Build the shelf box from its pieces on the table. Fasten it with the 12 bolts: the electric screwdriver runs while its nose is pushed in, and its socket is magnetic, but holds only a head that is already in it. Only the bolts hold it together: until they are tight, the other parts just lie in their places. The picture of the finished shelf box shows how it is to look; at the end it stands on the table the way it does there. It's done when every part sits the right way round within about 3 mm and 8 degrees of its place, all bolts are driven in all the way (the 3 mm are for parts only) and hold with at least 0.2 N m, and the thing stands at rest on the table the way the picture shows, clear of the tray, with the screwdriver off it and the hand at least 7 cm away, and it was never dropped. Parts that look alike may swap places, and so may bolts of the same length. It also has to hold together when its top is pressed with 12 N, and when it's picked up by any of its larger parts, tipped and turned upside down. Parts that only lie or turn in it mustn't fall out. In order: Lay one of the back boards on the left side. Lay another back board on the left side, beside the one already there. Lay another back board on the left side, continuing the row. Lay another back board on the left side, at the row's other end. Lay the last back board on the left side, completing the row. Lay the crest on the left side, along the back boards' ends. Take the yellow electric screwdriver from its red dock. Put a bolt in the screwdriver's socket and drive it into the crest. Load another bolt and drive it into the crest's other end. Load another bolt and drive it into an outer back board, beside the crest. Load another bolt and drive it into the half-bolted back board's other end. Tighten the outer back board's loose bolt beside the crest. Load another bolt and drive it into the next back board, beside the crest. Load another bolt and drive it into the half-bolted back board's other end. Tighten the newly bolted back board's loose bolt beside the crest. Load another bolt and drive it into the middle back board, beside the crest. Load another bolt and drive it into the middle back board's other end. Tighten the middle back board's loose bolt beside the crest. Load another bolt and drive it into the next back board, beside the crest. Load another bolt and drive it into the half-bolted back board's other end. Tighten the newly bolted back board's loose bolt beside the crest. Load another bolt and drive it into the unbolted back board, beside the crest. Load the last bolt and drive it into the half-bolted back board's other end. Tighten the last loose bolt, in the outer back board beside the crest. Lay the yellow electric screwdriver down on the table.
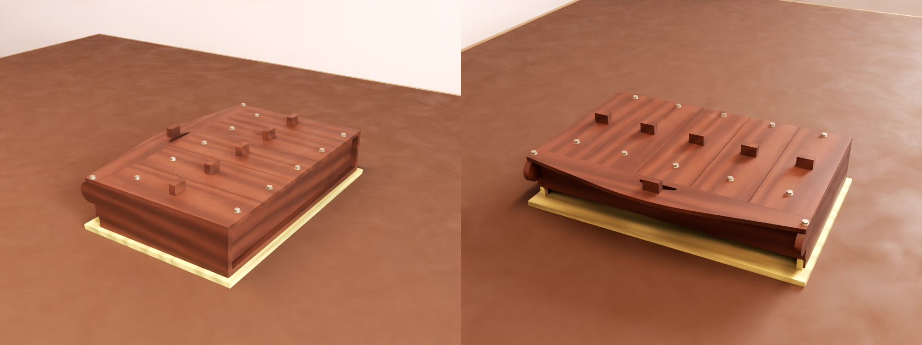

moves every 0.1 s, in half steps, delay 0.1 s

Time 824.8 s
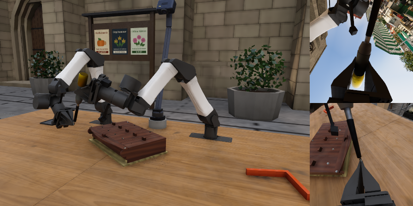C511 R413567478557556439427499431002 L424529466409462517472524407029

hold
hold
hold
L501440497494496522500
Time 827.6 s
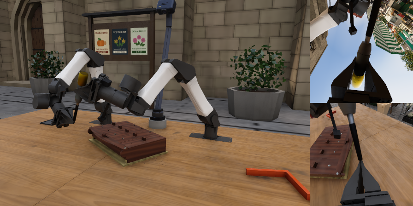C511 R414565477559551438429498430002 L424529466410461518472523407029

hold
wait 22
R503466488484496498514
R503466488484496498510
hold
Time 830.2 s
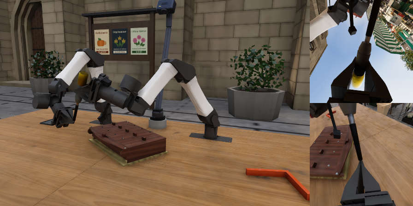C511 R414565477559551438429497430006 L424529466410461518472523407029

R501472488
L506468508
R499480492490500502500 L515438504493500514500
R498488495495500502500 L527404501490500522500
R495500498497500503500 L531390497
R493512503501500502500 L537386495487498519500
R486526508504502505500 L552388484481494513500
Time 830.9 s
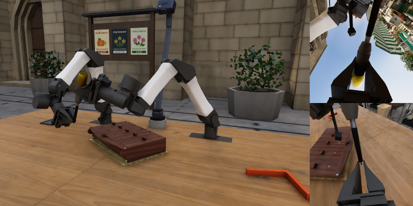C511 R414564477560550437429496430012 L424529465409461517472524407029

R480540513508504509500 L570394469473490508500
R458548523515510515500 L594406455466484502500
R435550535520518520504 L614424441460480498500
R405542546523528527500 L629444437459478492500
